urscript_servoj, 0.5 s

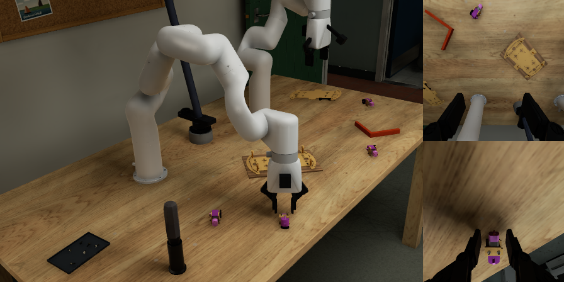R joints 31 28 -20 116 7 36 -120, 586 -240 42, 6 -8 -99, 80 60 0, 42. L joints 92 -40 -50 115 -30 94 -132, 411 213 356, 0 0 -100, 0 -100 0, 89. Camera 1227 -1187 815, -63 64 -44, 73 68 -6
servoj([0.5396, 0.4841, -0.3567, 2.0263, 0.1202, 0.6200, -2.0873]) # right
rq_move(134) # right
servoj([1.5995, -0.7068, -0.8647, 2.0002, -0.5181, 1.6373, -2.3076]) # left
rq_move(0) # left

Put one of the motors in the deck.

servoj([0.5227, 0.5185, -0.3422, 2.0207, 0.1319, 0.5895, -2.0970]) # right
